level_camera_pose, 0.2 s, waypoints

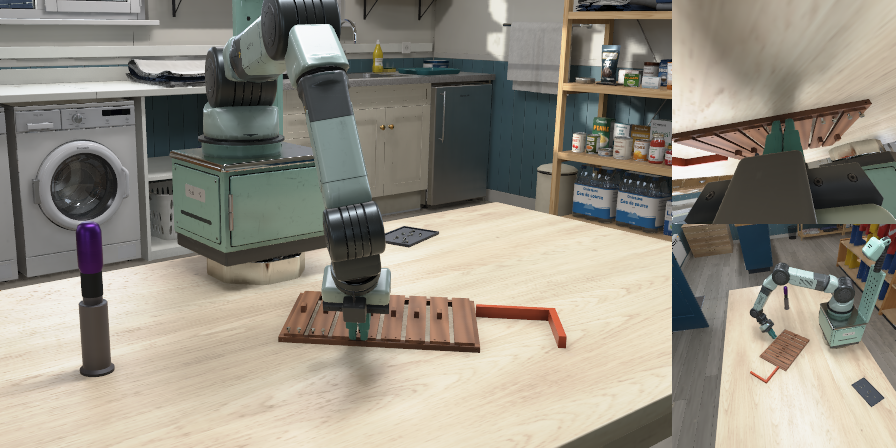R 39 450 1178, 6 82 56, -99 -1 11, 6. Camera 1243, 0 24 97, 100 -1 0
R510612544506582556401499511006

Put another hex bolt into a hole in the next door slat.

R510613545506582556401499511000
